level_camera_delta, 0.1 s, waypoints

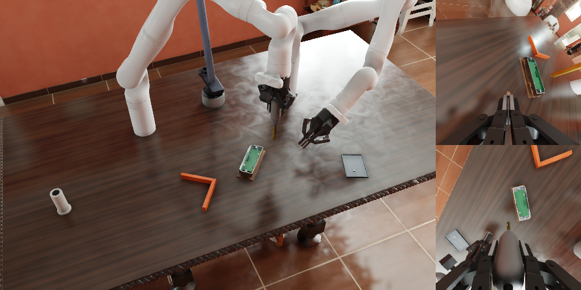R 158 874 1054, 0 100 -1, -82 1 57, 35. L 272 1050 1064, -69 63 -36, -72 -55 42, 2. Camera 1132, -3 70 71, 100 4 0

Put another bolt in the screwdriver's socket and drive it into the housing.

R500499500500500500490 L469500508462530493498
